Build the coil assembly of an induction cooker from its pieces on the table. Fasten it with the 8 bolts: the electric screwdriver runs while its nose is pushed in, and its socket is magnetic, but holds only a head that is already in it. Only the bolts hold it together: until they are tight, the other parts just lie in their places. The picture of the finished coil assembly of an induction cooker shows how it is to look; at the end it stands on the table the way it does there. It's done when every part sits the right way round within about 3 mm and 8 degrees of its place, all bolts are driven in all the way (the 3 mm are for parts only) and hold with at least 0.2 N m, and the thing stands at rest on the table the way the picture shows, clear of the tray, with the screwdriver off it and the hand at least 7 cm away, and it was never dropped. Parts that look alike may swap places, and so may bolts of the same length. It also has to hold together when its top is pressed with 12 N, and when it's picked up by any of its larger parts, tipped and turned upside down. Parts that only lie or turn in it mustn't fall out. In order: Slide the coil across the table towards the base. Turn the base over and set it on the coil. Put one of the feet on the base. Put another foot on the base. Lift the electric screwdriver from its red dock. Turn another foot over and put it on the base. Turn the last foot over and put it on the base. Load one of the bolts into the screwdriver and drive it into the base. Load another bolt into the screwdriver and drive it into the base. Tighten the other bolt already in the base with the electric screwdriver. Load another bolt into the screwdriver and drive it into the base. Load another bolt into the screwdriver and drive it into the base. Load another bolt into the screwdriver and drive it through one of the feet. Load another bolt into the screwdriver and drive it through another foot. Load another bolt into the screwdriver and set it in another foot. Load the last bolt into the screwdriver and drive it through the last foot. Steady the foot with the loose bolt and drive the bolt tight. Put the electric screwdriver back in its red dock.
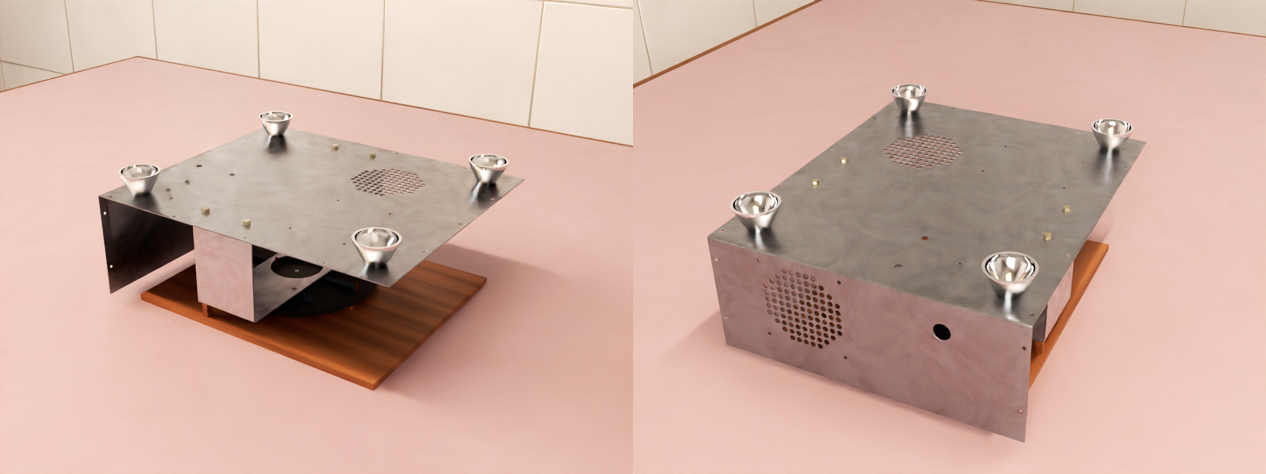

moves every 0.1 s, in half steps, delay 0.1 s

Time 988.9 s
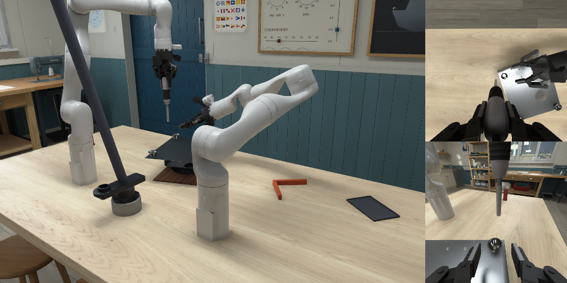C518 R468604633414544528530499595050e575545545 L442563643500600501580501440031e376475598

R544444465 L409508549
R555450453 L406508548
R558462440 L408508547
R563468434 L411508547
R562472428 L411506547
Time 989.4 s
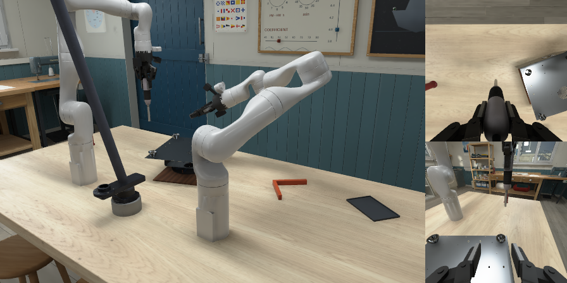C518 R482591621415544528530499595050e583535527 L418566656500600501580500439031e370474594

R564472429 L409504544
R564472429 L409504544
R565470430 L407504545
R562472433 L405506547
R554476441 L407508545
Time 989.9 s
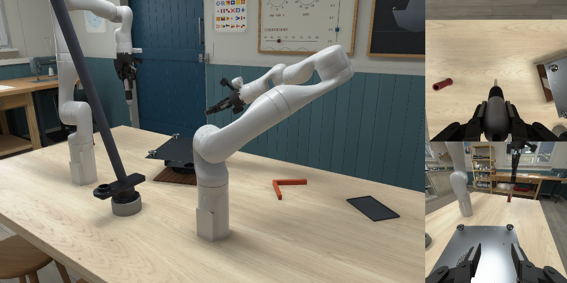C518 R499583602415544528531499595050e589530504 L394567668500600501580500439031e368474595

R544482451 L410508546
R529486464 L410506546
R516492478 L409506544
R506496491 L408508547e482508543
L408508547
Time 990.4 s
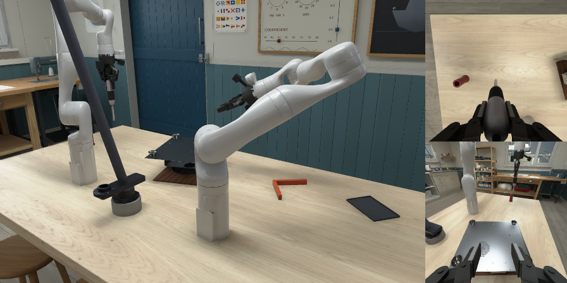C518 R508579592414544528530499595050e590528494 L367570682500600501580500440031e365476604

L408506547
L409504544
R500500500 L407504545
L412506546
L422504542
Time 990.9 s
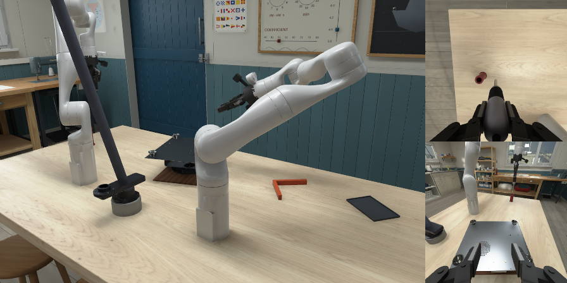C518 R508579592414544527530499595050e590528494 L345572693500600501580500439031e359480618

L439504532
L461504521
L478512514
L490524507
L495534504
